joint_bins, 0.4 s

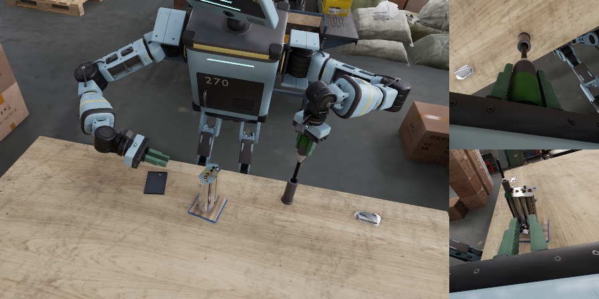R joints 73 58 -68 98 148 -51 90, 468 -153 195, 0 97 -24, 100 0 0, 16. L joints 112 69 -79 130 98 -99 18, 366 300 272, 0 0 -100, -69 -72 0, 36. Torso joints 447. Base. Camera 1244 134 1007, -73 -8 -67, -18 98 8

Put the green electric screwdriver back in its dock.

127 128 128 127 128 128 127 38 109 130 108 132 99 152 127 62 129 128 128 128
